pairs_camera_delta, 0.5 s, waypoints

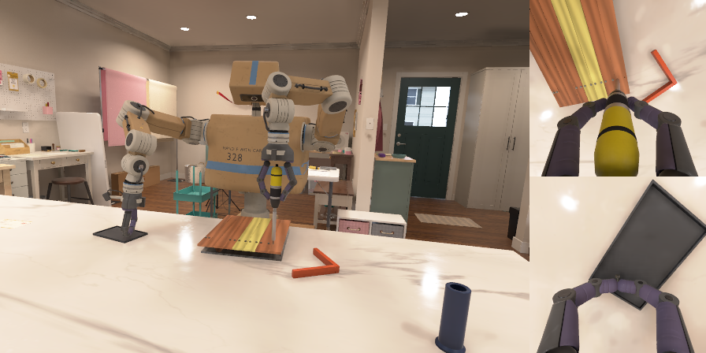R -441 193 1034, -14 98 14, -11 -15 98, 0, tips 0 -7 129, 0 6 130. L 31 54 903, -4 99 16, 94 9 -33, 25, tips 0 20 146, 0 -21 146. Base. Camera 378, 4 -99 -16

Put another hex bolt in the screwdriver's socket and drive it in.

R: position x=+0 y=+0 z=+0 grip=+1 thumb thumb_x=+0 thumb_y=+2 thumb_z=-2 index index_x=+0 index_y=-5 index_z=-3 | L: position x=+0 y=+0 z=+2 rotation rx=-0.1 ry=+0.0 rz=+0.0 grip=-15 thumb thumb_x=+0 thumb_y=-23 thumb_z=-10 index index_x=+0 index_y=+33 index_z=-16
